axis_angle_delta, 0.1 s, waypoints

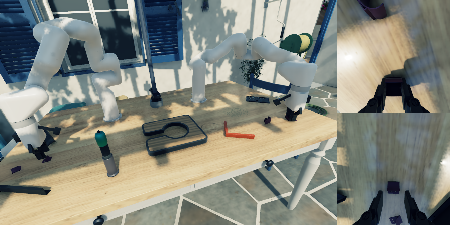R 375 -625 56, 0 0 -100, 100 9 0, 43. L 546 658 27, 0 0 -100, -91 42 0, 29. Camera 1072 -184 487, -86 22 -46, 29 95 -8

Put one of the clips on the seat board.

right position: 0.0 0.1 0.1; gripper: 4.4
left position: -0.1 -0.2 1.0; rotation: 0.30 -0.95 -0.08 0.1; gripper: 0.1
